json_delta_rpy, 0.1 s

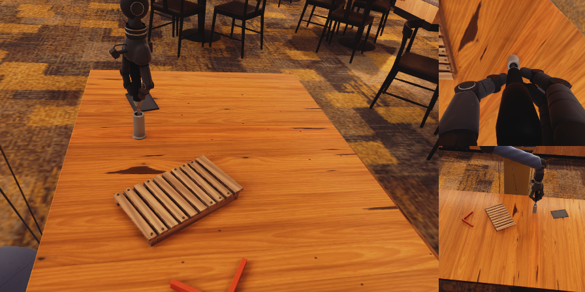R 572 208 173, 1 0 -100, -51 86 0, 16, tips 0 -18 175, 15 24 178, -15 17 176. Base. Camera 592 -812 708, 20 79 -58, 98 -18 10

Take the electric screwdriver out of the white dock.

{"arm": {"grip": 0.01}}
